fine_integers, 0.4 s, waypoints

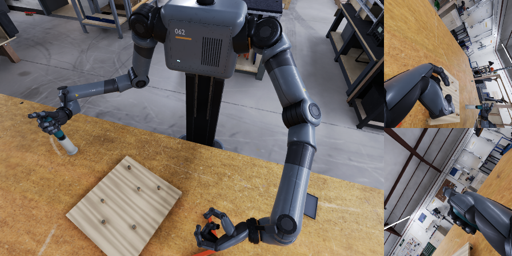R 455 -486 979, 52 82 23, 81 -56 18, 0, tips 69 94 79, 24 39 78, 6 34 73, -12 28 64. L 624 132 949, -36 -93 5, -82 34 46, 10, tips 17 -28 107, 26 -65 109, 6 -44 74, -13 -40 67. Base. Camera 780 136 1542, -63 -15 -76, -25 97 2
45538,-48568,97943,-13542,-9172,-18990,0,6856,9371,7920,2400,3866,7832,560,3417,7292,-1203,2770,6392,62443,13165,94939,11505,-10390,5750,987,1688,-2792,10746,2560,-6504,10914,560,-4353,7443,-1313,-4049,6674,0,0,0

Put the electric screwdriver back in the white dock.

45514,-48557,97303,-13531,-9276,-18960,0,6626,9542,7945,2406,3880,7482,560,3571,6748,-1205,3114,5865,62430,13203,94945,11446,-10411,5703,975,1693,-2773,10748,2514,-6513,10908,560,-4354,7453,-1314,-4049,6684,16,0,-9
